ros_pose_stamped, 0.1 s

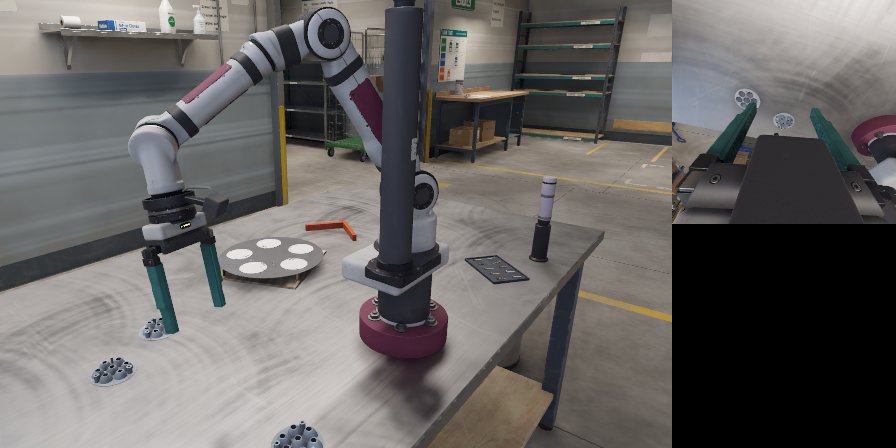R 123 370 167, -21 0 -98, 16 -99 -3, 80. Camera -425 704 510, 61 -72 -33, -77 -64 -1
pose: {position: {x: 0.1234, y: 0.3698, z: 0.1672}, orientation: {x: -0.991, y: -0.081, z: 0.103, w: 0.007}}
gripper: {position: 0.0800}

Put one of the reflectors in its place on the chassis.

pose: {position: {x: 0.0939, y: 0.3992, z: 0.1371}, orientation: {x: -0.987, y: -0.094, z: 0.128, w: 0.007}}
